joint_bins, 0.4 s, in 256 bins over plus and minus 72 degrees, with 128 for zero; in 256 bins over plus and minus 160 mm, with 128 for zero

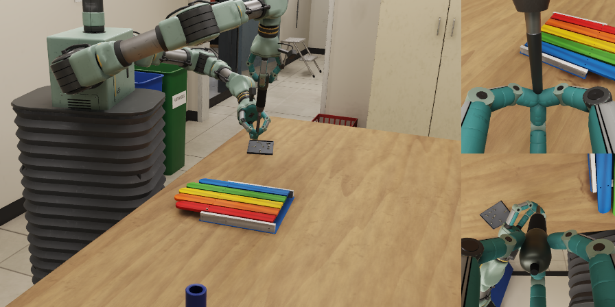R joints 113 7 -97 66 -89 103 -4, 537 47 1084, -7 24 -97, -87 -49 -6, 28, tips 0 -25 144, 18 10 143, -18 10 143. L joints 70 54 -86 108 -82 29 -105, 524 93 893, 30 -82 -49, -76 -52 40, 0, tips 0 8 133, 6 -4 133, -7 -4 132. Torso joints 312. Base. Camera 621 -1565 1421, -10 94 -34, 99 12 2

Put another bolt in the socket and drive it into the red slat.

128 127 127 125 129 130 96 24 128 128 128 128 128 128 128 128 128 128 128 128 128 128 128 128 0 128 128 128 128 128 128 128 128 128 128 128 128 128
